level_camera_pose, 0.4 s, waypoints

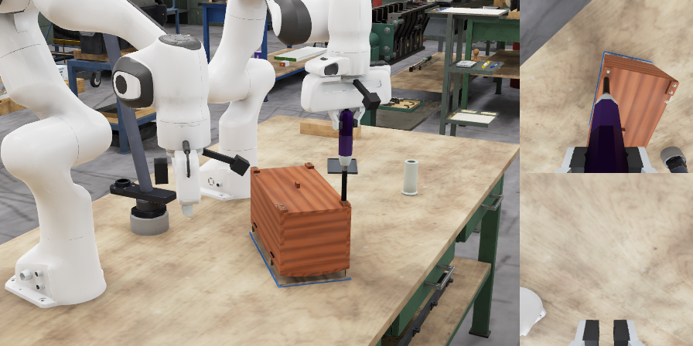R -129 457 1205, 0 100 0, 15 0 -99, 11. L 180 401 1540, 0 100 0, -91 0 -42, 28. Camera 757, 0 32 95, 100 1 0
R468614551500600500515500401011 L545600635500600500409500458028

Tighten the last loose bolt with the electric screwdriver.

L545602635499600500409500458000
